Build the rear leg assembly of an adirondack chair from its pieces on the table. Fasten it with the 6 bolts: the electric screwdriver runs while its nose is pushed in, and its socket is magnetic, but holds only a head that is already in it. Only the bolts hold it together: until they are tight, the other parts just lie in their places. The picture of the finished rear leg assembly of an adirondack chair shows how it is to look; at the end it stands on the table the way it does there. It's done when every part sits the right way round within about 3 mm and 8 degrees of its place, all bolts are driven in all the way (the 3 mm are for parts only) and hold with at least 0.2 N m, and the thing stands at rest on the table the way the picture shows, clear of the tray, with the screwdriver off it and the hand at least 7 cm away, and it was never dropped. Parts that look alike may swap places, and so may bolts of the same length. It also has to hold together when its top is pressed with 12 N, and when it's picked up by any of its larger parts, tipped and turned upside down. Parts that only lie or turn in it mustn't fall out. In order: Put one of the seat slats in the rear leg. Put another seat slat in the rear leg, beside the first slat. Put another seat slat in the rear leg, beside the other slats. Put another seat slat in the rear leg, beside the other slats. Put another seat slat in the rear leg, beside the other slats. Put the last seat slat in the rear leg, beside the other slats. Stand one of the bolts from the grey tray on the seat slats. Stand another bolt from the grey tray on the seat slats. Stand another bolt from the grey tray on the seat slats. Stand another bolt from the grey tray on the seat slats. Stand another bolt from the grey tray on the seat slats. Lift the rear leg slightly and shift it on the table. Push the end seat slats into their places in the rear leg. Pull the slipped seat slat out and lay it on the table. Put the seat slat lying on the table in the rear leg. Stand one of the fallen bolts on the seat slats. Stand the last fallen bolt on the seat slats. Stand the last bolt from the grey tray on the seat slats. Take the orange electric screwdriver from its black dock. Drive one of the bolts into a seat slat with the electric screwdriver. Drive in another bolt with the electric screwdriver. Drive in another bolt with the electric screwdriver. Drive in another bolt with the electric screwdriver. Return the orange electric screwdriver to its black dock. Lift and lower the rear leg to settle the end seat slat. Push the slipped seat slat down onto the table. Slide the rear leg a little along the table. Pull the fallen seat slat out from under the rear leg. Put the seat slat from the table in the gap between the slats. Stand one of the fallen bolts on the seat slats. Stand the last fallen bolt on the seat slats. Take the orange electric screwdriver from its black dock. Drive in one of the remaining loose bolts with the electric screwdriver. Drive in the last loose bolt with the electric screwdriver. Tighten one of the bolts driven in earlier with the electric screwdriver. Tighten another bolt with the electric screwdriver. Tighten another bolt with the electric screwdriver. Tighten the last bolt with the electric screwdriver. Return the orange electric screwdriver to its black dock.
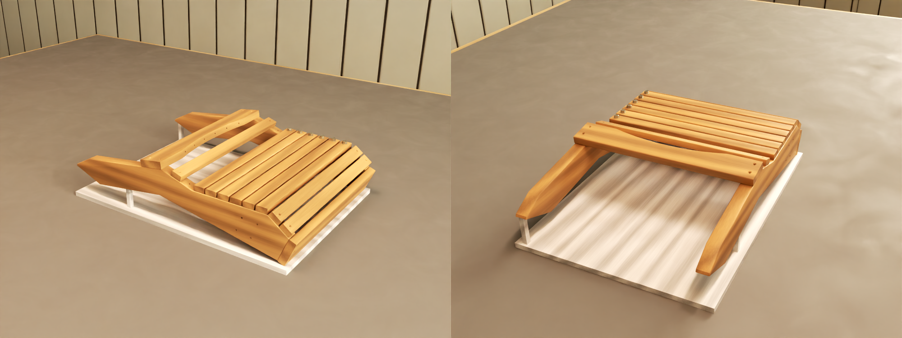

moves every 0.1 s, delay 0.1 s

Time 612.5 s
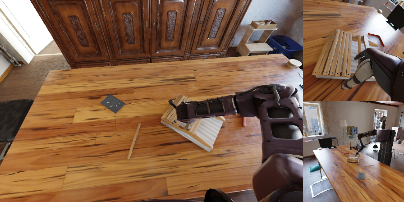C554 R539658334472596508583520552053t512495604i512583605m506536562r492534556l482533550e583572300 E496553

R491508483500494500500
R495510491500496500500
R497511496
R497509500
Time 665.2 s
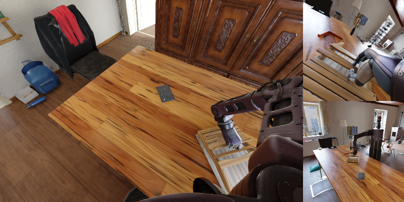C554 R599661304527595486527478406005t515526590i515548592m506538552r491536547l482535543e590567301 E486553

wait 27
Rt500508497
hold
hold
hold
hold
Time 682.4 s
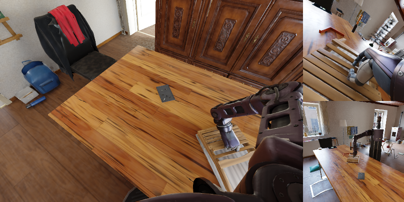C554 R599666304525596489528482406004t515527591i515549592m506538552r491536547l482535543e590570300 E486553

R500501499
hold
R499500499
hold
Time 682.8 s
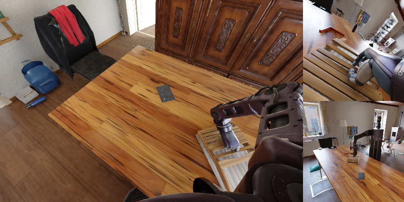C554 R600667304525596489528482406004t515527591i515549592m506538552r491536547l482535543e590571300 E486553

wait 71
R499499499500499500500
hold
hold
R500500499t500505498i501496498
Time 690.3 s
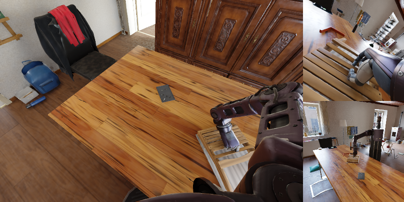C554 R599667304525596489529482406004t515527591i515549592m506538552r491536547l482535543e590571300 E486553

Rt500501500i500499500
Rt500498500i500502500
R499499499
Rt500498500
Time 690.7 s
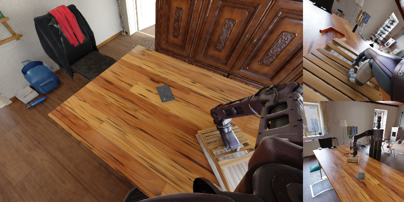C554 R600667304525596489528482406005t515526591i515549592m506538552r491536547l482535543e590571300 E486553

Rt500501500i500503500m500499504r500499503l500500502
Rt500499500i499504500m500498506l500499503
Rm500499507r500498506l501498505
Rt500499500m500500506l500499503
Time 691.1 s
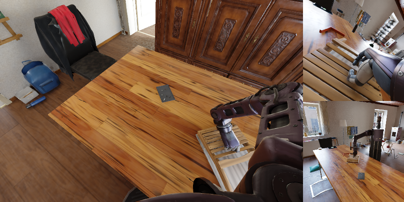C554 R599667304525596489528482406007t515525591i515552592m506537556r491535549l482534544e590571300 E486553

Rr500500503
Rr500500503l500500501
R498499501l500500501
R498499502m500500501
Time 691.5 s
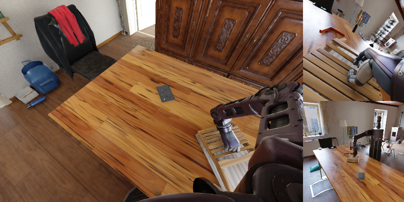C554 R599667304525596489528482406009t515524591i514555592m506537561r491534554l482533548e590571300 E486553

R498498503l500500501
R499497503l500500501
R499496503l501500502
R499496502
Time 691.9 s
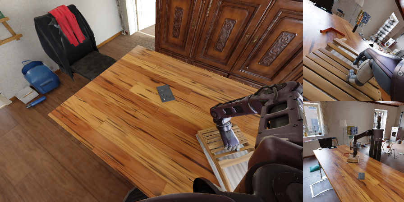C554 R599666305525596489529482406009t515524591i514555592m506537562r491534555l482533549e589571301 E486553

hold
R499498500
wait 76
R499499499
R499498499
R499496499
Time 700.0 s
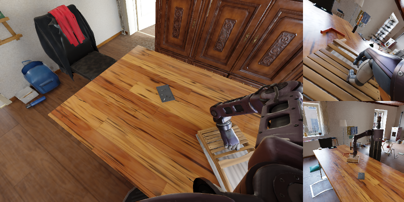C554 R599665306525596489528482406009t515524591i514555592m506537562r491534555l482533550e589570301 E486553

R499491499
R499485500
R499482499
R499482499
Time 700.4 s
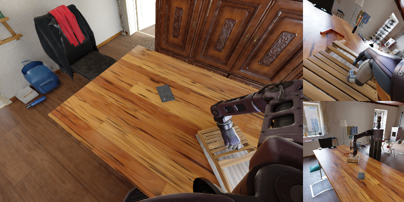C554 R599662306525596489529482406009t515524591i514555592m506537562r491534555l482533550e591568300 E486553

R499486499
R499491499
R499496500
hold
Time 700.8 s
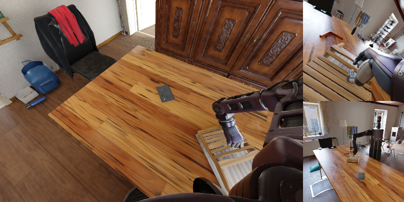C554 R599657306525596490529482406009t515524591i514555592m506537562r491534555l482533550e594564298 E486553

R499499500
hold
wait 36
B502501500
B508507503
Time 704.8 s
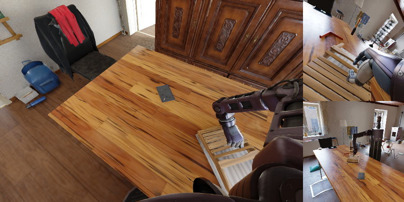C554 R599656306525596489528482406009t515524591i514555592m506537562r491534555l482533550e594564298 E486553

B517516506
B527526509
B536534512
B543541515
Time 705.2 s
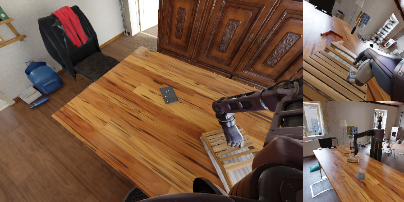C554 R598657306525596490529482406009t515524591i514555592m506537562r491534555l482533550e592564299 E486553

B547545516
B547545516
B545543515
R501500498 B541539514
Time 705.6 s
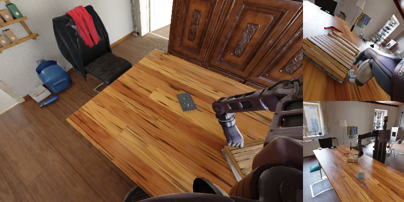C554 R599656306526596489528482406009t515524591i514555592m506537562r491534555l482533550e594564298 E486553

B534532512
B526524509
B515514505
hold
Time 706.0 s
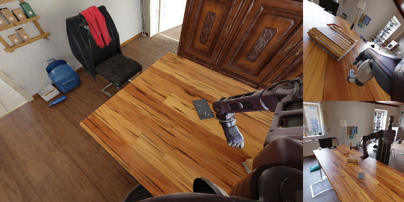C554 R600656305526596489528482406009t515524591i514555592m506537562r491534555l482533550e596564297 E486553

hold
hold
hold
hold
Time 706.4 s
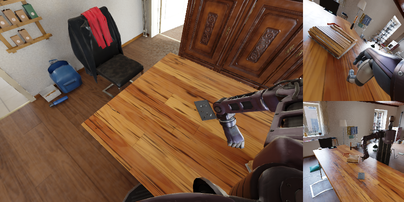C554 R599657306525596489528482406009t515524591i514555592m506537562r491534555l482533550e594564298 E486553

hold
hold
hold
hold
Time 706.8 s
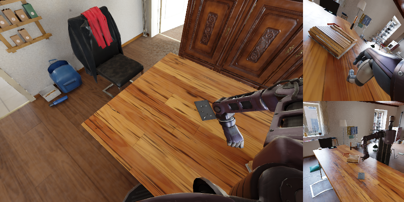C554 R599656306525596489528482406009t515524591i514555592m506537562r491534555l482533550e594564298 E486553

hold
hold
hold
E497500
E484500
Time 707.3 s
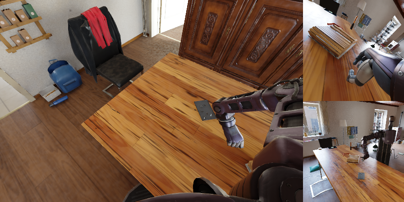C554 R599656306525596489528482406009t515524591i514555592m506537562r491534555l482533550e594564298 E486553

E466500
E456500
E464500
hold
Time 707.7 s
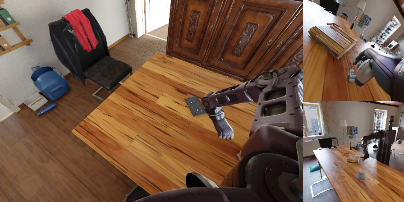C554 R588656317527596493540482410009t515524591i514555592m506537562r491534555l482533550e585564309 E479553

hold
hold
hold
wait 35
R500500501502501498500
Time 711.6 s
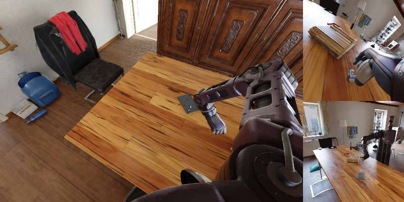C554 R584656321527596494544482412009t515524591i514555592m506537562r491534555l482533550e581564313 E476553

R500500502504503497500
R500500503506505495500
R500500504508506493500
R500500506510508492500
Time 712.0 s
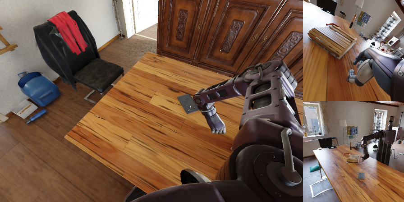C554 R584657323531595498540485409009t515524591i514555592m506537562r491534555l482533550e581564313 E476553

R500501507512510491500e500505499
R500501508514512489500
R501501508516513488500
R500500509518514487500e499505499
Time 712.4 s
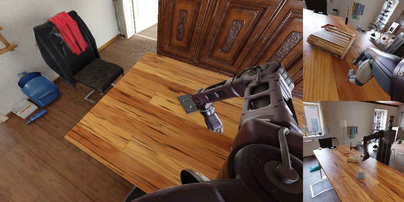C554 R585657326544589508525496403009t515524591i514555592m506537562r491534555l482533550e580565313 E476553

R500500510520516487500
R500500509521519486500
R499500510524521486500e499506500
R498500509525522485500
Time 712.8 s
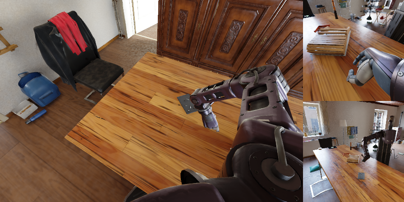C554 R586657331563576518504520402009t515524591i514555592m506537562r491534555l482533550e579567314 E476553

R498501509527524485500e500508498
R497501509529526486500
R497502509530527487500
R495502509531528487500e499508498
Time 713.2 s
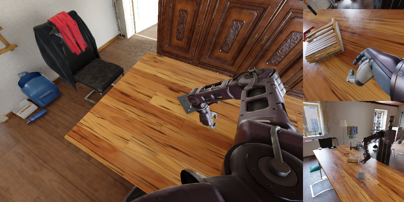C554 R587656334582554518481556419009t515524591i514555592m506537562r491534555l482533550e579570313 E476553

R494503508533530488500
R494504507534532489500
R493505507535533491500
R492506508535534492500e499509497
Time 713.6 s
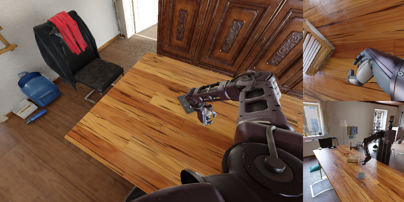C554 R585657337593535501467587463009t515524591i514555592m506537562r491534555l482533550e578572313 E476553

R490507509536535493500
R491509509536536494500
R490509510536536496500
R490510510537537497500e501510496
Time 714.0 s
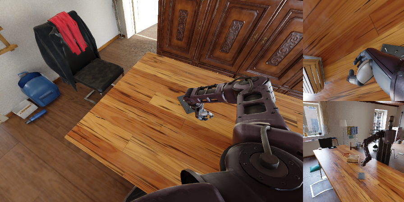C554 R582660339590533472472593523009t515524591i514555592m506537562r491534555l482533550e577576312 E476553

R490509512536536499500
R490510513536537500500
R491509514535536501500
R491509515535536502500
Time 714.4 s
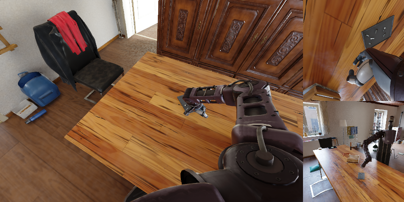C554 R578664343571551452498570571009t515524591i514555592m506537562r491534555l482533550e577579311 E476553

R492507516534534503500
R493506517533534505500
R494505517532533505500e501509494
R496504517531531506500
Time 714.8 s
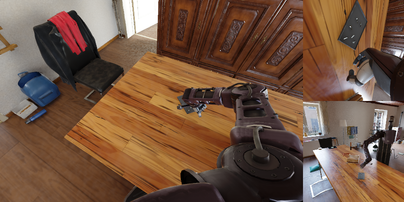C554 R574668350545576453534534588009t515524591i514555592m506537562r491534555l482533550e576581310 E476553

R497503516530530506500
R498502516528528506500
R499501515527527507500
R500500514525525507500
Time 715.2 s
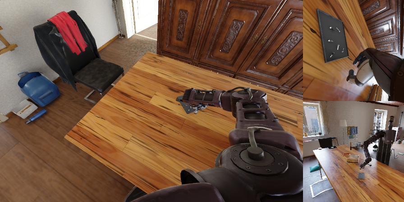C554 R572671357523593473566506575009t515524591i514555592m506537562r491534555l482533550e577585308 E476553

R501498513523523507500
R501498512521521506500
R501498510519519506500
R502498508517517505500
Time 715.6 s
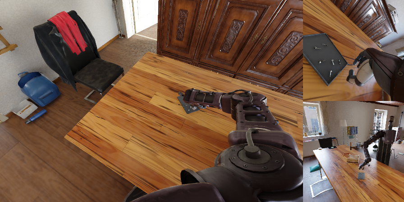C554 R572671363509600498586494551009t515524591i514555592m506537562r491534555l482533550e577587307 E476553

R502497507515515505500
R502497506513512504500
R502498505511510504500
R501498504508508503500
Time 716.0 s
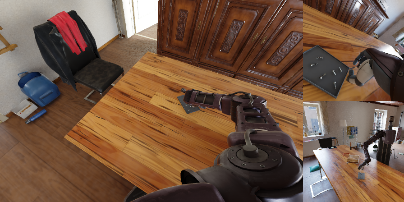C554 R572670367503599516594492532009t515524591i514555592m506537562r491534555l482533550e577588306 E476553

R501498502506506502500
hold
R500499500502501500500
hold
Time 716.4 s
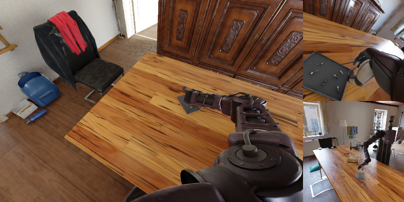C554 R573669368502597522596492525009t515524591i514555592m506537562r491534555l482533550e577589305 E476553

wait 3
R499500499t500501499i500498499
R499502499t500506498i501494497m500500499r500500499l500500499
R500506499t501511496i502489495m500500497r500500497l500500498
R500511500t501514494i502487494
